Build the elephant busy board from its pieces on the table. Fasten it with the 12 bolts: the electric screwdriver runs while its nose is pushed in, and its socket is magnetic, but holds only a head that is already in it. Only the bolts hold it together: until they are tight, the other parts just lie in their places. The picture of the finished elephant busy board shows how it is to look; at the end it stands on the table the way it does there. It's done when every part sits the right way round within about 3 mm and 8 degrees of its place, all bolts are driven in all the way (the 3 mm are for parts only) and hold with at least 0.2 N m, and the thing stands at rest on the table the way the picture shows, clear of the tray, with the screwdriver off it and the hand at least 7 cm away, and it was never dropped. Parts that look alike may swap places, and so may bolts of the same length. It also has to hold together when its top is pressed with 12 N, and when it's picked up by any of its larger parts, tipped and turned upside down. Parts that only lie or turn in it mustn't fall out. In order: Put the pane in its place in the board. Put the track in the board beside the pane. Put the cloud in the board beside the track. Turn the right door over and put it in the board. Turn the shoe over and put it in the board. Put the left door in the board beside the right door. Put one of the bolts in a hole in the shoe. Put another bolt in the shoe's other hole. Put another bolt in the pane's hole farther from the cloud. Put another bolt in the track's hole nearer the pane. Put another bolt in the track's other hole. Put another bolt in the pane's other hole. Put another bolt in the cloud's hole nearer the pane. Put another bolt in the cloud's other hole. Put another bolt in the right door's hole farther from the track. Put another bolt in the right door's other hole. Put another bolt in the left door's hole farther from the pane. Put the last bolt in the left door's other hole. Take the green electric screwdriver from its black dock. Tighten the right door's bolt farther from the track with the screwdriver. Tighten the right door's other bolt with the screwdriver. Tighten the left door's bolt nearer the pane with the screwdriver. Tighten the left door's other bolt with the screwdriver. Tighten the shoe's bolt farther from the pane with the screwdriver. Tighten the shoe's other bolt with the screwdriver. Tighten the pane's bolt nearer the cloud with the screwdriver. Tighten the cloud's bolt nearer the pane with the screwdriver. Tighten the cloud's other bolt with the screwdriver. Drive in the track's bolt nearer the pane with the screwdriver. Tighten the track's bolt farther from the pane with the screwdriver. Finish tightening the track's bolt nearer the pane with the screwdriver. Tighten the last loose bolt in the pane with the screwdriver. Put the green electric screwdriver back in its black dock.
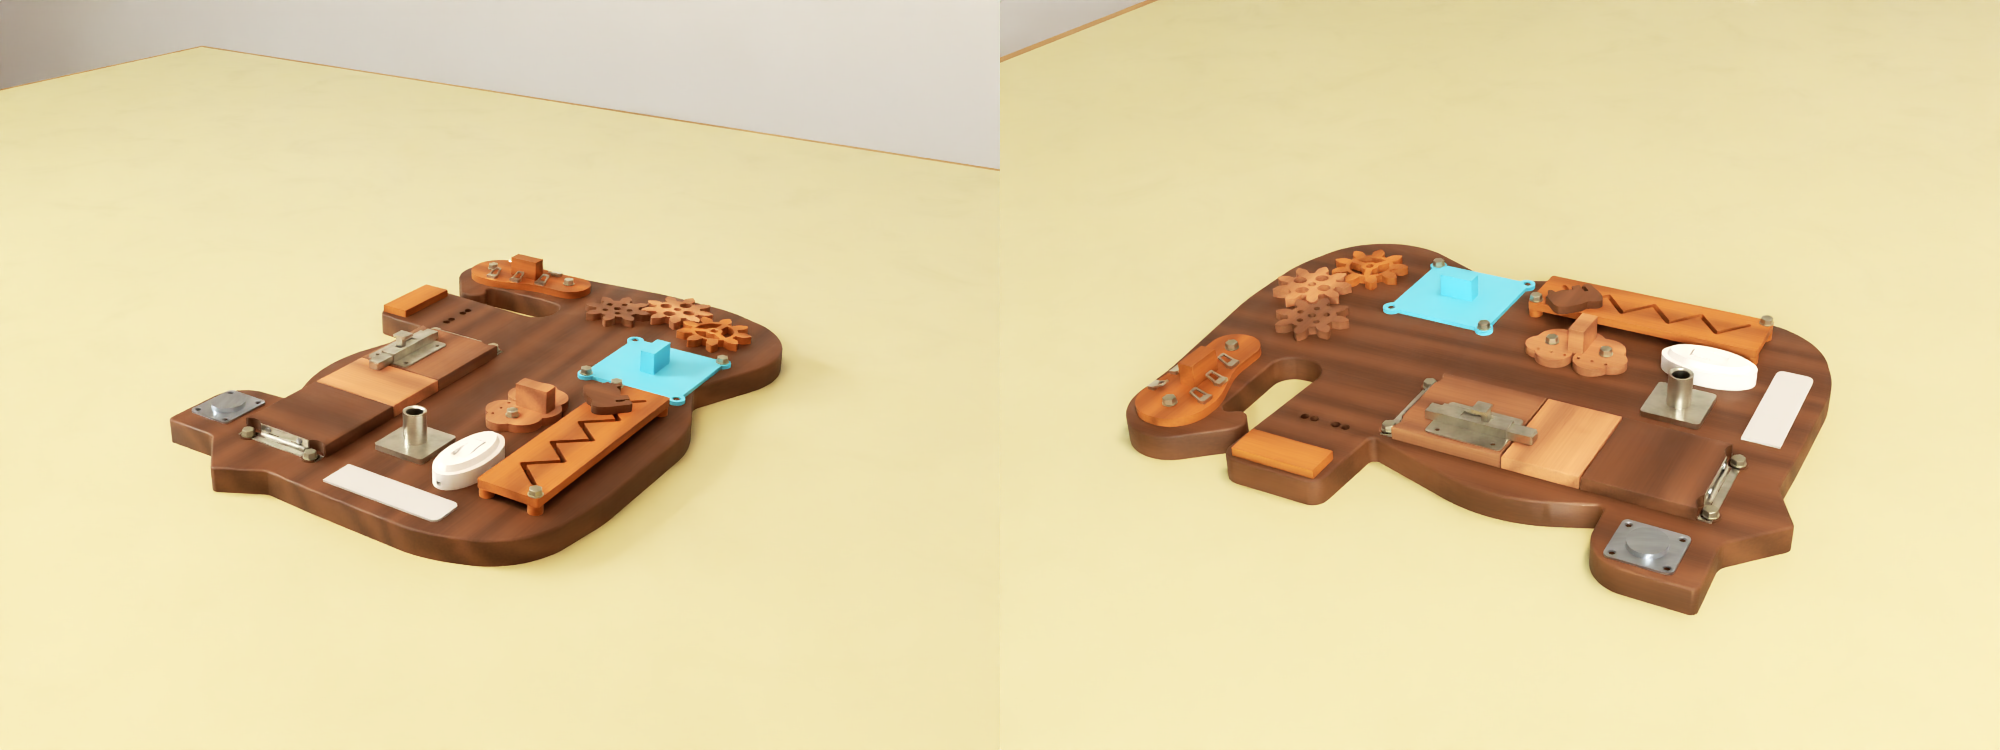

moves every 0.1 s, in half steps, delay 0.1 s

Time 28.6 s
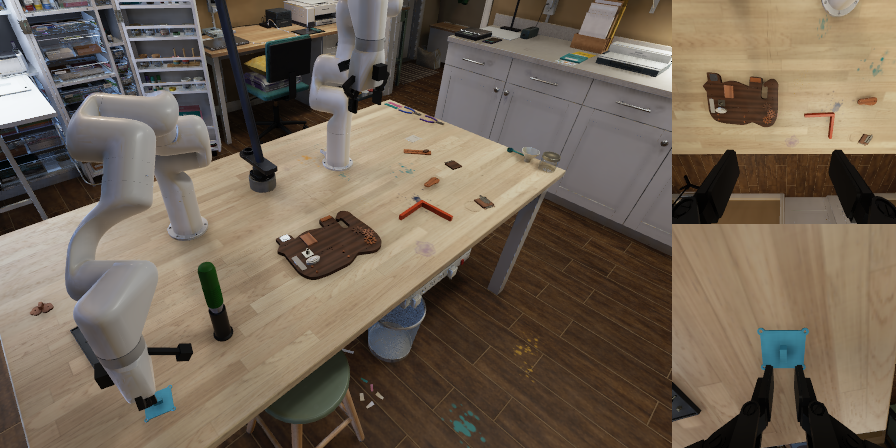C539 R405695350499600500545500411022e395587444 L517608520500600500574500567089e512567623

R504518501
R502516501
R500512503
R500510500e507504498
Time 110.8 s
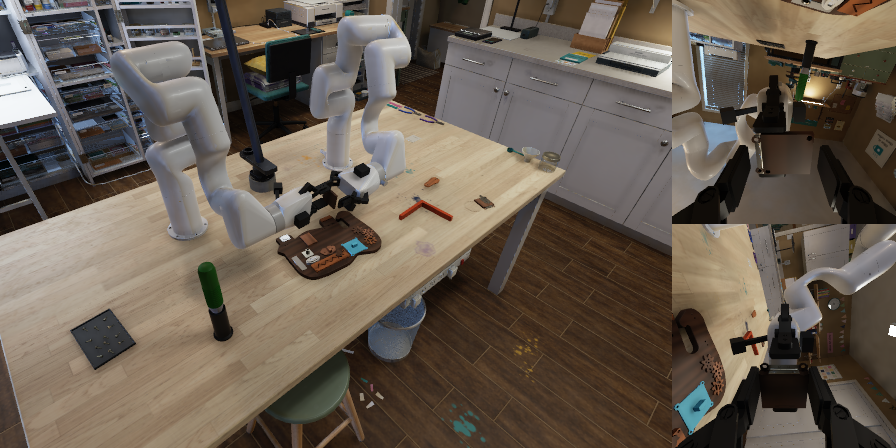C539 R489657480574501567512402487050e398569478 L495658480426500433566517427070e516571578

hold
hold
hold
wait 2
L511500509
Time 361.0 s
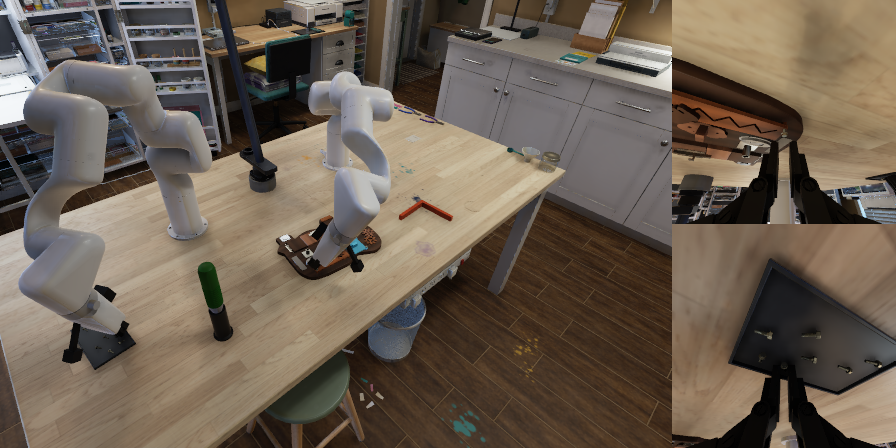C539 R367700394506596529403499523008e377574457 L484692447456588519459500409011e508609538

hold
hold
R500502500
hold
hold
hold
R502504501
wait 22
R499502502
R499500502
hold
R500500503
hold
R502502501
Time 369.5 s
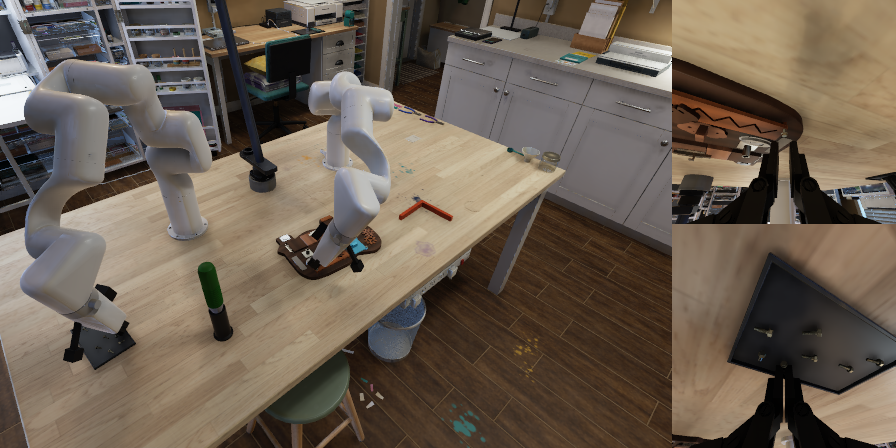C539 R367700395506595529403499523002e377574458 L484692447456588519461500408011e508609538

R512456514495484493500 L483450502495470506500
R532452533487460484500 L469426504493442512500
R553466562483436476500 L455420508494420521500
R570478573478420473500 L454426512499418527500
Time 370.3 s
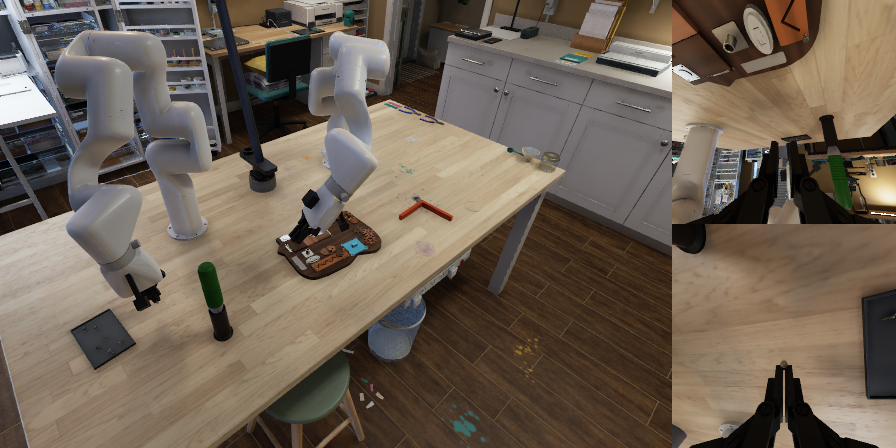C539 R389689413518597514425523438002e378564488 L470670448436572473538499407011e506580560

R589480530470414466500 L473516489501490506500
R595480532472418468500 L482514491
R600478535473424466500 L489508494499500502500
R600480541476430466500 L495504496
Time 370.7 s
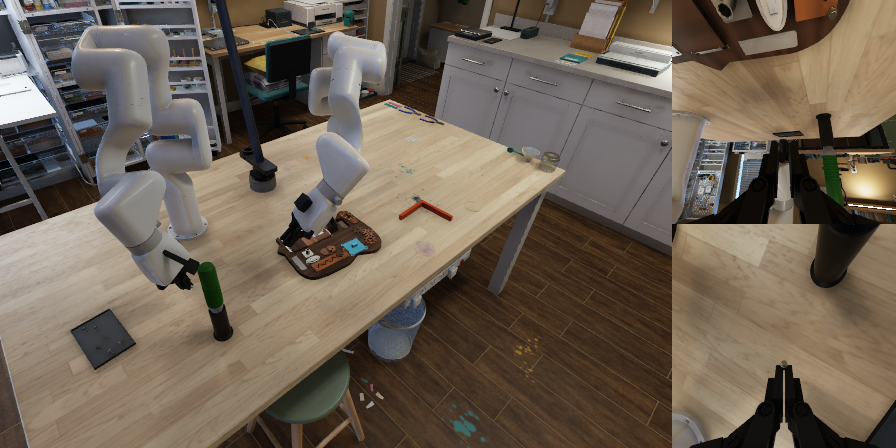C539 R411684421535593510485516402002e376564497 L466672447435570471542500409011e506581558

R596480543479438465500
R597480551483446466500 L498502499
R595476557488454467500
R594476559493460467500
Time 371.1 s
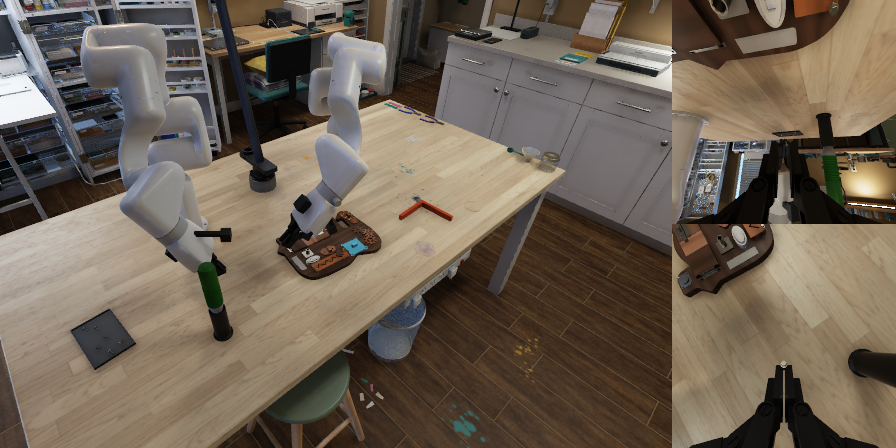C539 R431680432551585516524503403002e374564502 L465673446435570471542500409011e506582558

R591476549499468469500
R594480539504476472500 L500500500
R598484531507482475500
R581498526509488482500
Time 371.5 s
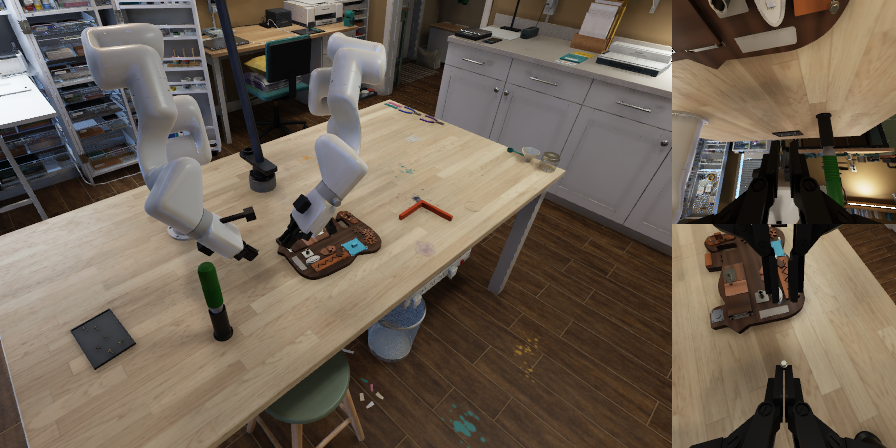C539 R450676440562574527540500408002e375564497 L465673446435570471542500409011e506582558

R562510521506494489500
R545520518502498494500
R531522512
R518516506
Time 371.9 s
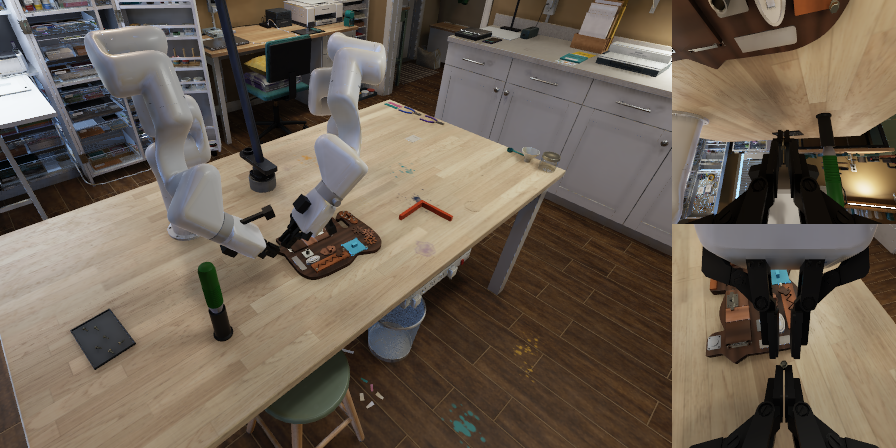C539 R458680443564571530542500409002e381564491 L465673446435570471542500409011e506582558

R510506503
R504502501
R503502502
hold
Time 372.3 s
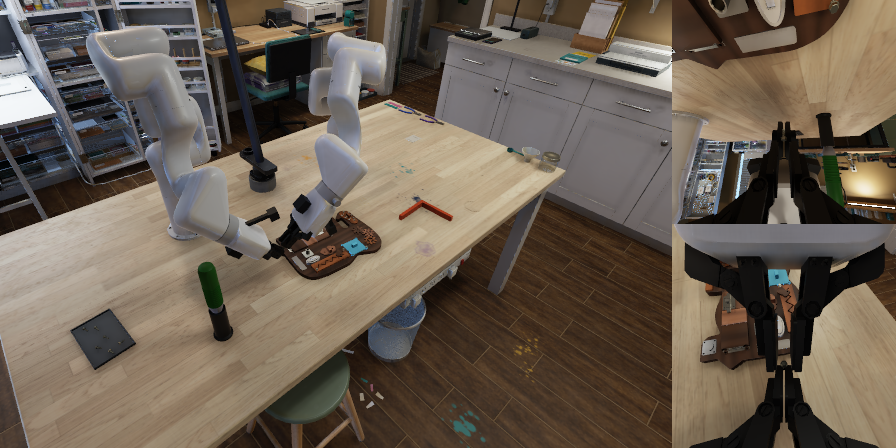C539 R459680444564571529542500409002e382564490 L465673446435570471542500409011e506582558

R502502501
hold
hold
hold
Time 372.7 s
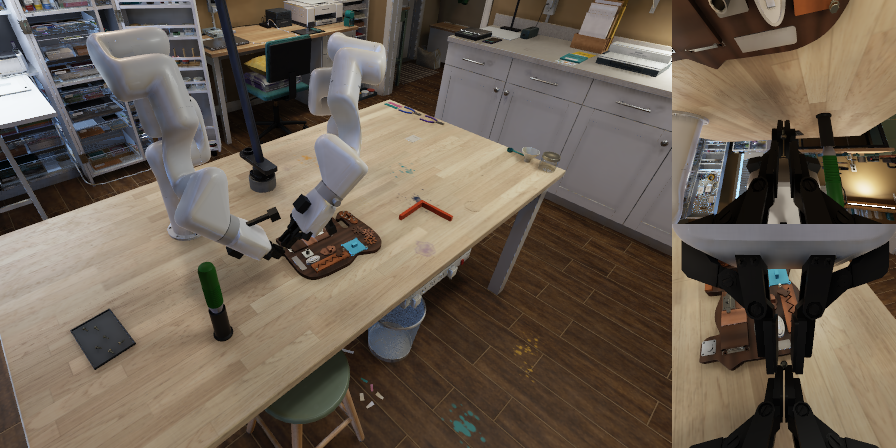C539 R459681444564571529542500409002e382564490 L465673446435570471542500409011e506582558

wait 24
L498502499
L494506498
L491508495
L490508497
L494506498
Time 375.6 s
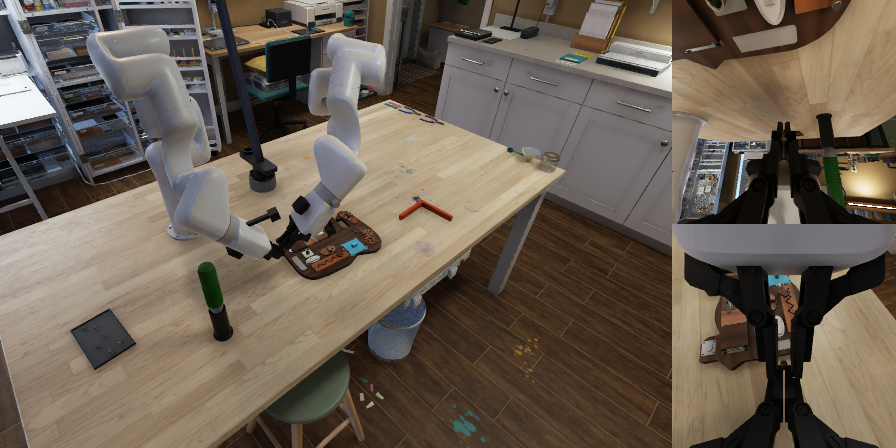C539 R459681444564571529542500409002e382564490 L464674446435570471542500409011e505583557

hold
L498502499
L498502499
hold
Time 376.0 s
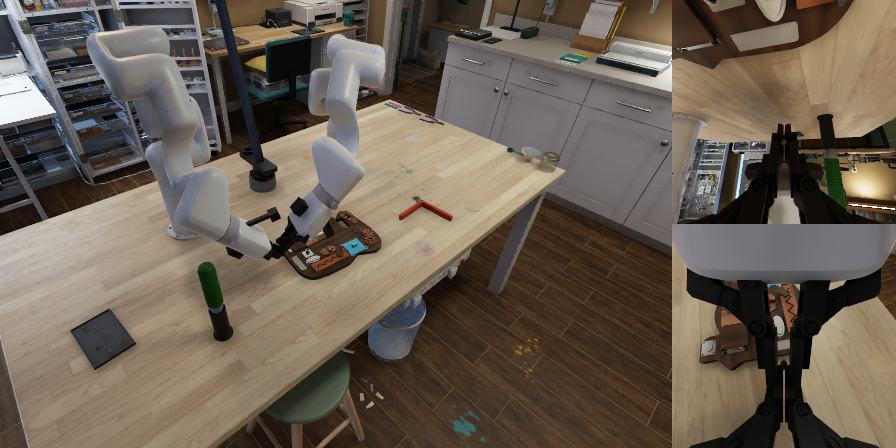C539 R459681444564571529542500409002e382564490 L463674446435570471542500409011e505583556

L498502499
L498500499
hold
hold
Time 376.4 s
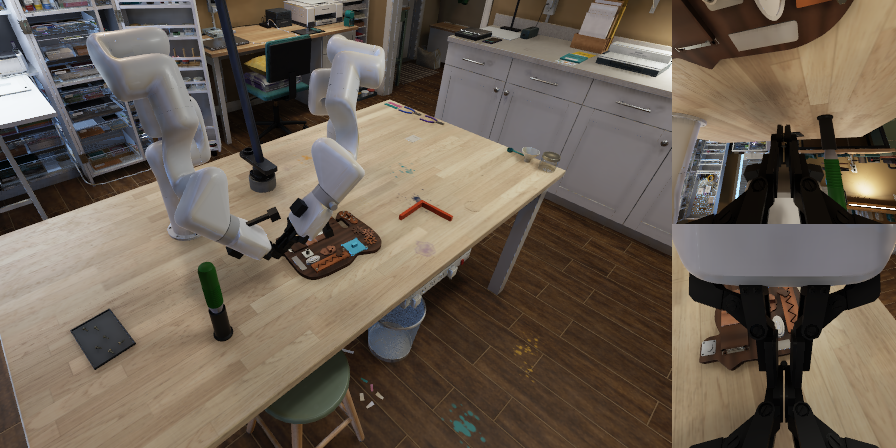C539 R459681444564571529542500409002e382564490 L463675445435570471542500409011e505583556

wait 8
L500500500500500500489
hold
hold
hold
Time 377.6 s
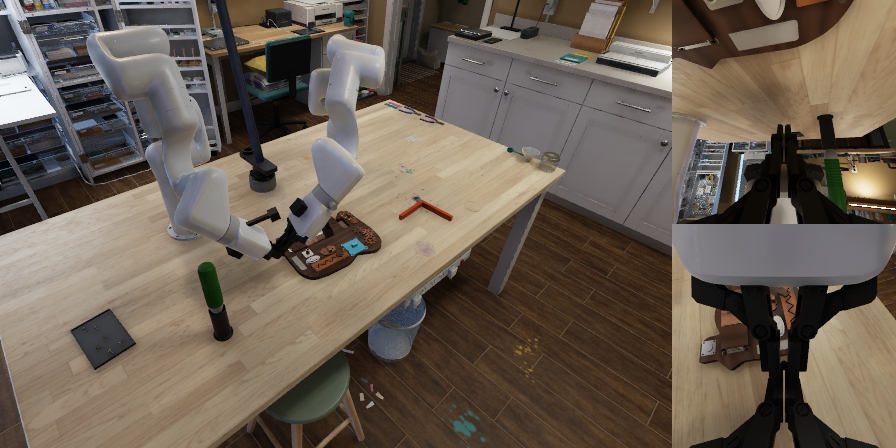C539 R459681444564571529542500409002e382564490 L463675445435570471542500409007e505583556

hold
hold
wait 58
R500500500501500498514
R500500500501500498503
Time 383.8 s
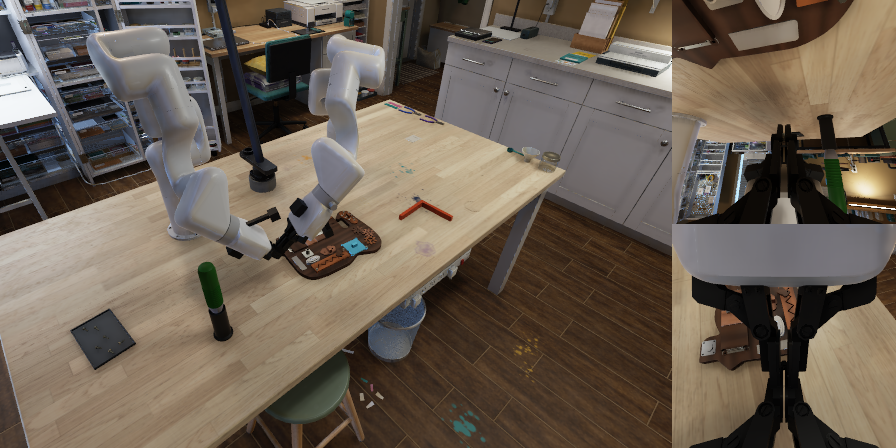C539 R459681444564571529542500409002e382564490 L463675445435570471542500409006e505583556

hold
hold
hold
hold
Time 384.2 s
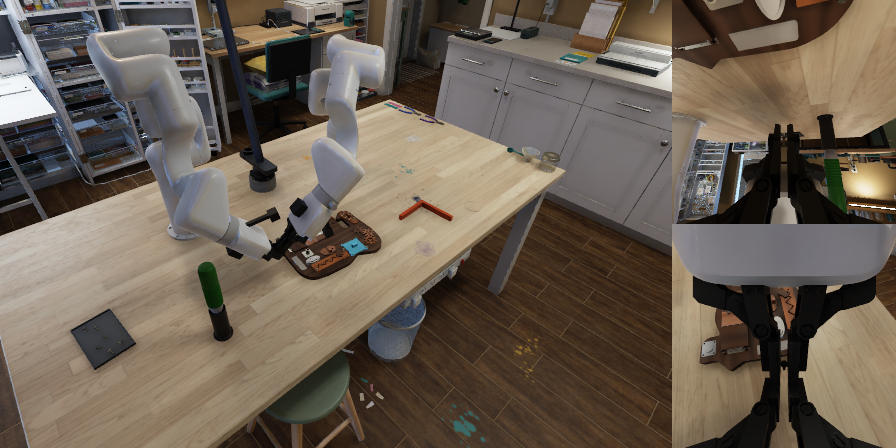C539 R459681444564570530542500409008e382564490 L463675445435570470542500409006e505583556

R492494497
R473482489499500502500
R449476477498502503500 L508496503500502500500
R427484473497506508500 L524486514498508496500
R411500473494512513500e476500543 L546484526497518488500
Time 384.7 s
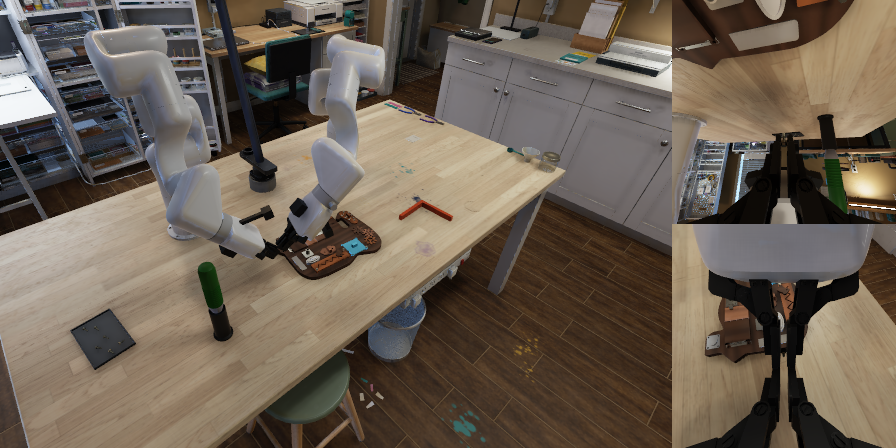C539 R450677440563573527540500408008e377564495 L465674447435571472540499408006e506582557

R402510466495520519500 L562502544497538475500
R400518456499528524500 L571528559496556466500
R405522443505538529500 L578538562497568465500
R410524439511548531500 L578538559499570469500
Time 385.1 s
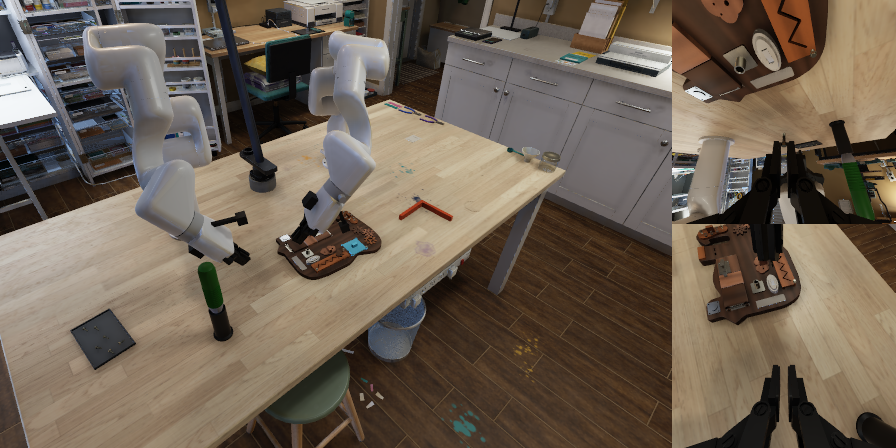C539 R433680433557581517525502403008e374564501 L477676456443581486512491401006e508580559

R403526439518560535500 L577538561503574474500
R397524444524572534500 L576540562506574482500
R399522451530582534500 L571534556509568489500
R403524459532588533500 L563530550509562495500
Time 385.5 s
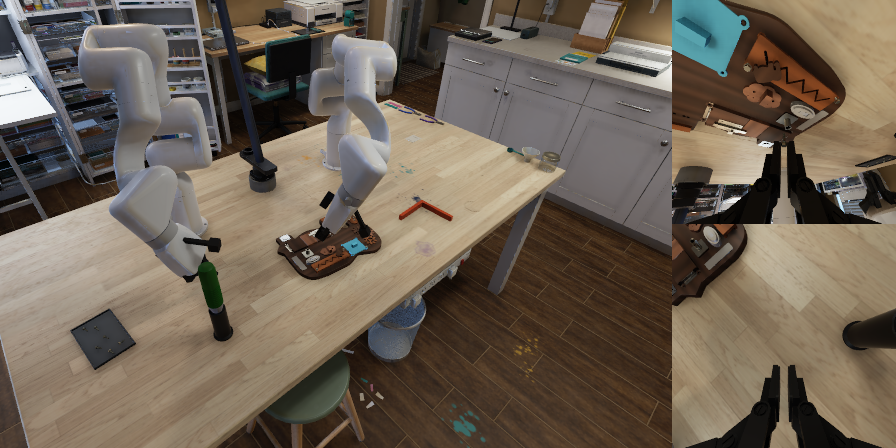C539 R410685420540591507471520406008e376564498 L494684469458589516456495410006e511584556

R408522465534592532500 L554532545510554497500
R415520466532592528500 L543534536510542500500
R421518455530596526500 L524534521507526501500
R431516445530592524500 L509528507503512500500
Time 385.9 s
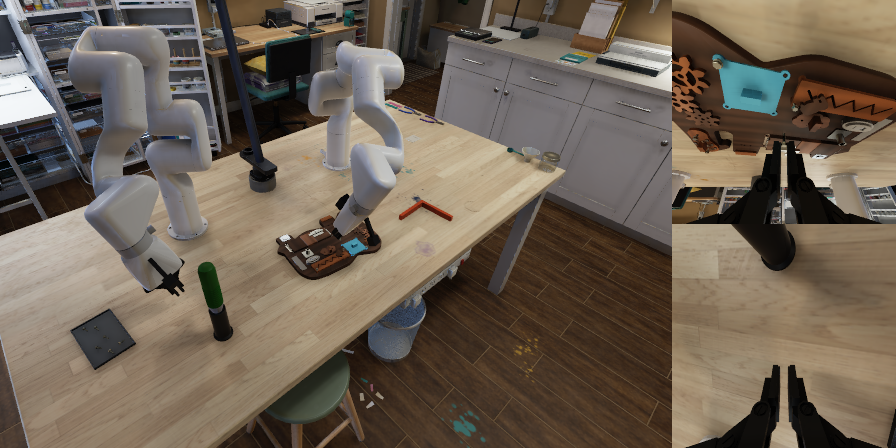C539 R392689413526596507417526450008e377564490 L503691476465588532432500427006e514589552

R438516440527590524500 L502518501
R445516441525582523500 L500510500
R452514444521574519500
R455510444516568518500 L499504502
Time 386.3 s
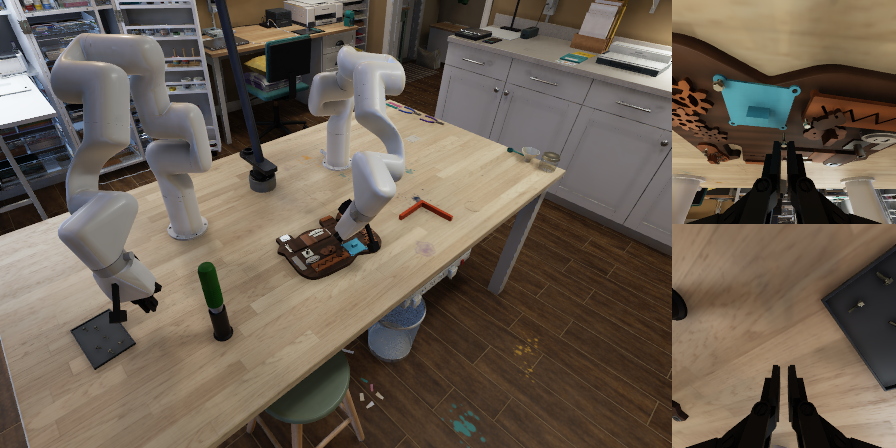C539 R381692402517598512401517504008e377566475 L503693477466588533430500428006e514590551

R463510450515562517500
R467510451515556517500
R471508459513546513500
R481504472507530508500
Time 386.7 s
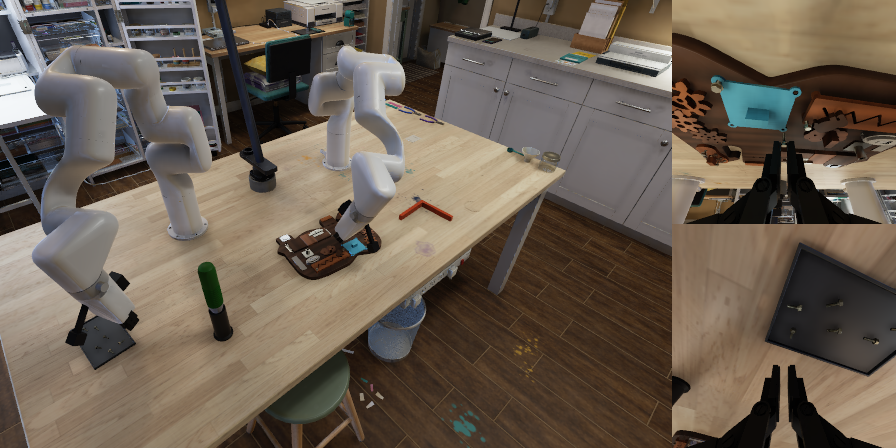C539 R373694392512598517411503545008e377570465 L503694477466588533430500428006e514590551

R491500485502516504500
hold
R501500498500500500500
hold
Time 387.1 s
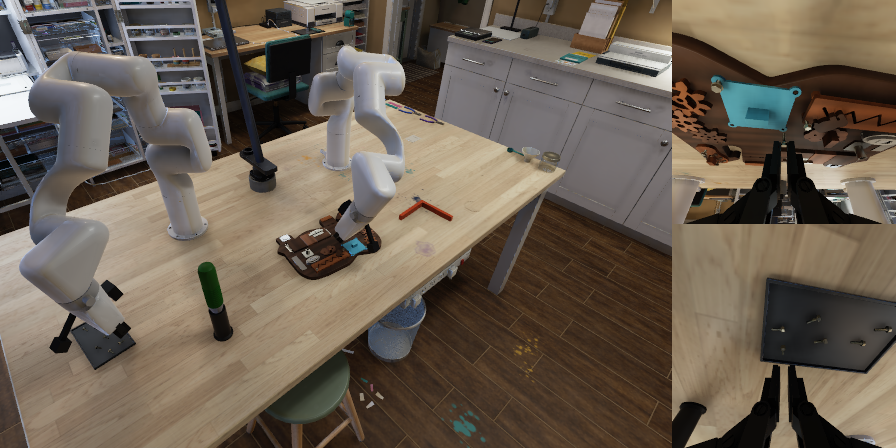C539 R372694389511598518416500554008e377571463 L503694477466588533430500428006e514590551

hold
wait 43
L502502501
hold
L503504500
